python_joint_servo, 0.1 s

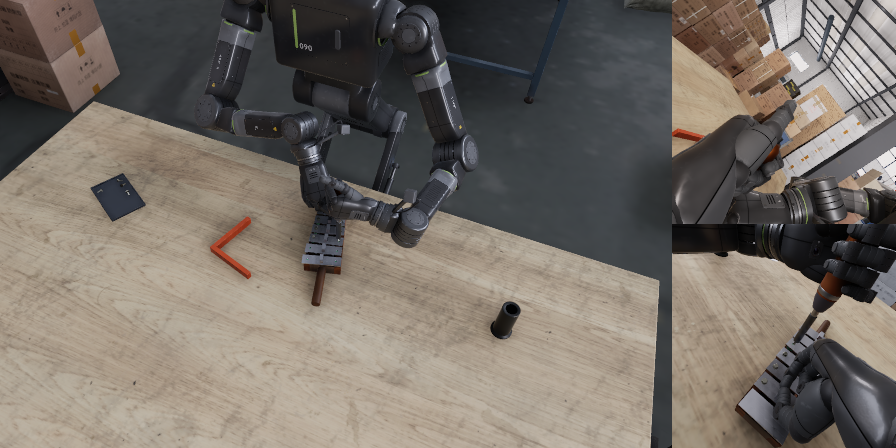R joints 41 7 -70 107 21 -76 54, 342 151 54, -13 22 -97, 85 52 0, 0, tips 18 40 106, 19 50 107, 7 44 65, -10 42 57, -21 41 52. L joints 17 33 -9 89 135 -78 8, 392 161 227, -56 -81 20, -83 55 -10, 0, tips 68 -94 79, 22 -32 69, 5 -30 61, -12 -28 58, -29 -50 72. Torso joints 283. Base. Camera 1167 517 1083, -58 -25 -77, -40 91 1
right.servo_j([0.714, 0.122, -1.228, 1.876, 0.365, -1.326, 0.946])
right.gripper.move(0.000)
right.move_thumb(0.018, 0.040, 0.106)
right.move_index(0.019, 0.050, 0.107)
right.move_middle(0.007, 0.044, 0.065)
right.move_ring(-0.010, 0.042, 0.057)
right.move_little(-0.021, 0.041, 0.052)
left.servo_j([0.297, 0.568, -0.157, 1.551, 2.361, -1.363, 0.145])
left.gripper.move(0.000)
left.move_thumb(0.068, -0.094, 0.079)
left.move_index(0.022, -0.032, 0.069)
left.move_middle(0.005, -0.030, 0.061)
left.move_ring(-0.012, -0.028, 0.058)
left.move_little(-0.029, -0.050, 0.072)
torso.move(0.283)
base.move(0.000, 0.000, 0.000)

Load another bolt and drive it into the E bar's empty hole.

right.move_thumb(0.018, 0.042, 0.104)
right.move_index(0.020, 0.048, 0.106)
right.move_ring(-0.011, 0.042, 0.057)
left.servo_j([0.301, 0.571, -0.157, 1.550, 2.360, -1.364, 0.145])
left.move_thumb(0.064, -0.096, 0.080)
left.move_index(0.022, -0.035, 0.064)
left.move_middle(0.005, -0.033, 0.058)
left.move_ring(-0.012, -0.030, 0.054)
